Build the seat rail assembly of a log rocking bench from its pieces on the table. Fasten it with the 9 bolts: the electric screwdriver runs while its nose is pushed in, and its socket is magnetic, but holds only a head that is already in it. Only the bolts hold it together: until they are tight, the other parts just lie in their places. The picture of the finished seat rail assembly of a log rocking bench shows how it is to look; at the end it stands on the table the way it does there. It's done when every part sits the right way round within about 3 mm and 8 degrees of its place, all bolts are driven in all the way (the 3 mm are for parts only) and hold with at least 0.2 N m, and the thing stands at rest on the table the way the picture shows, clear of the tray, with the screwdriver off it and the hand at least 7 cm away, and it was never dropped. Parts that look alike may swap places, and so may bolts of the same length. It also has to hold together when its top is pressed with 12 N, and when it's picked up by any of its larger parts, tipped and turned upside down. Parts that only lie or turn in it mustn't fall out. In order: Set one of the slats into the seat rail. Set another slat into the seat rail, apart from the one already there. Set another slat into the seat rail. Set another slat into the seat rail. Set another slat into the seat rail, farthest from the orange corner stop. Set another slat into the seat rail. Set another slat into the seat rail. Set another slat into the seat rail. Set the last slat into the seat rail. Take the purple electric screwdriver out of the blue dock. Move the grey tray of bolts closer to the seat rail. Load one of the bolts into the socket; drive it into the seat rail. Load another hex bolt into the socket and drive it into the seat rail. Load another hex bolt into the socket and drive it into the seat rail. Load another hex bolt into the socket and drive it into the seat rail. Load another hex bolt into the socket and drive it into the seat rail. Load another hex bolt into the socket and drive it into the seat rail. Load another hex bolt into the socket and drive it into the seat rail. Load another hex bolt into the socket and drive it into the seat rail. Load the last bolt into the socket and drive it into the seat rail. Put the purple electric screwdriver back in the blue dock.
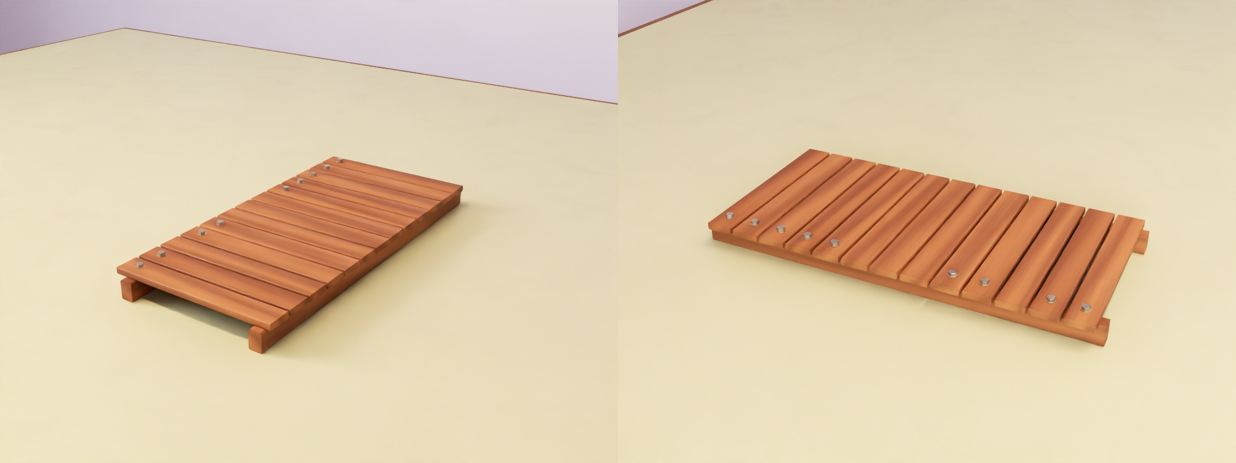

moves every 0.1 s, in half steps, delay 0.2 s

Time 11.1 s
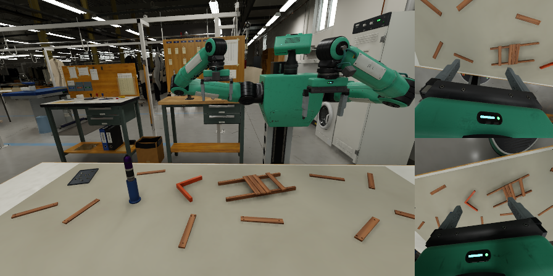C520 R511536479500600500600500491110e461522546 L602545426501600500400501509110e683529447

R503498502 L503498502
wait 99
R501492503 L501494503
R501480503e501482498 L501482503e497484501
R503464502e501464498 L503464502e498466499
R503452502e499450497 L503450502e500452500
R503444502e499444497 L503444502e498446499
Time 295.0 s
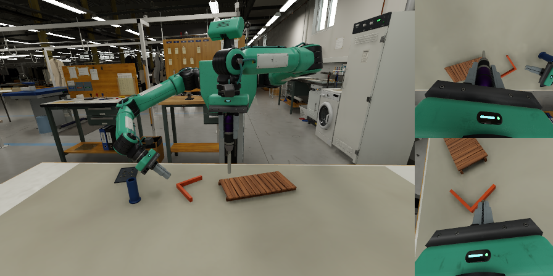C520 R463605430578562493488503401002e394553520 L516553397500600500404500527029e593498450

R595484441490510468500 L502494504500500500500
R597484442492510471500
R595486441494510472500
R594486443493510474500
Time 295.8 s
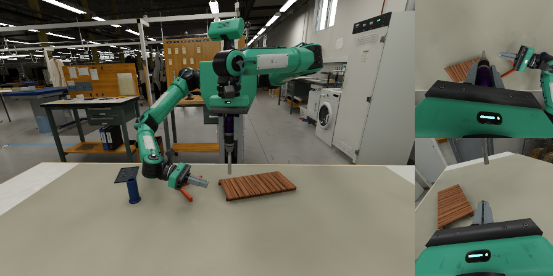C520 R500600406595524478477499403002e420571506 L516553397500600500404500527029e593497450

R553488483
R530492493498502499500
R510494499
hold
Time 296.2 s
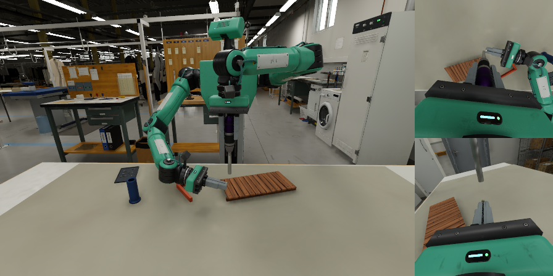C520 R516597399595516474473500404002e432573500 L516553397500600500404500527029e593497450

hold
hold
hold
hold
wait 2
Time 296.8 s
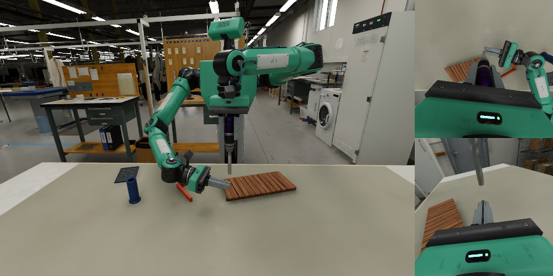C520 R516597399595516473473499404002e432573500 L516553397500600500404500527029e593497450

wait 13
L501502503
L501516506
L500528507
L501530510
L501526510
L501516506
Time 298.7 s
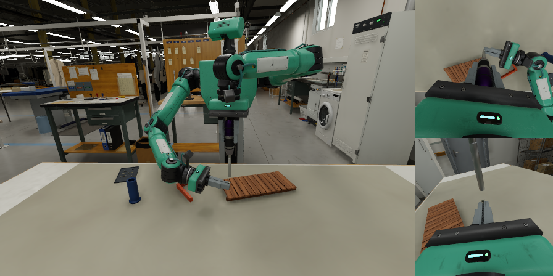C520 R516597399595516473473499404002e432573500 L516558398500600500404500527029e594500450

L501508503
L501504503
L501504503
L501504503
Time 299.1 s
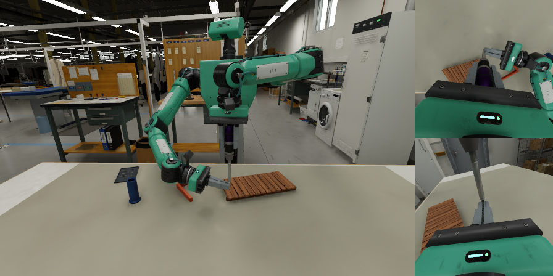C520 R516597399595516473473499404002e432573500 L516562399500600500404500527029e594501450

L502502504
L502500504
hold
hold
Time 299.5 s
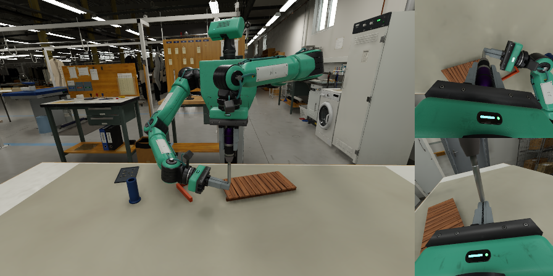C520 R516597399595516473473499404002e432573500 L516563399500600500404500527029e594502450

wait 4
L503498502
L500498504500508500500
L499498506501518498500
L500498504501528498500
L503498502500538500500
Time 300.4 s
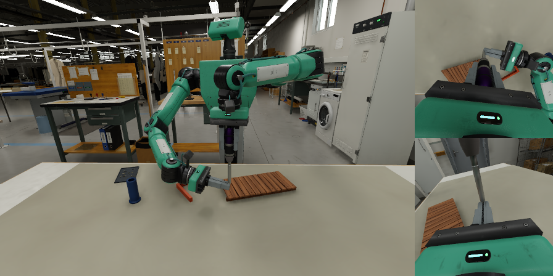C520 R516597399595517473473499404002e432573500 L516563399500600499405500531029e594502449

L502498501502554501500e491506499
L497498501500570500500
L498498503500582500500
L500496504500590500500e494508499
